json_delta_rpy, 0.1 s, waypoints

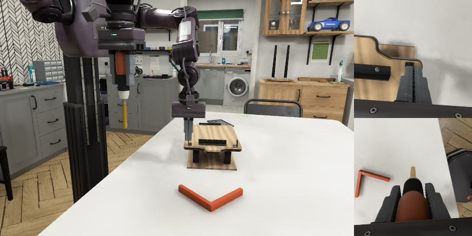R 532 -262 329, 0 -1 -100, -98 -19 0, 34. L 542 2 115, 0 0 -100, -82 -57 0, 1. Base. Camera 1045 -668 395, -62 75 -25, 77 64 1

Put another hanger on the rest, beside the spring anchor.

{"right": {"position": {"x": -0.4, "y": 0.8, "z": 1.3}, "grip": 0.00}, "left": {"position": {"x": 0.5, "y": 0.8, "z": -1.7}, "rotation": {"roll": 0.0, "pitch": -0.1, "yaw": 0.0}, "grip": 0.00}, "base": {"forward": 0.1, "left": 0.2, "turn_left": 0.0}}
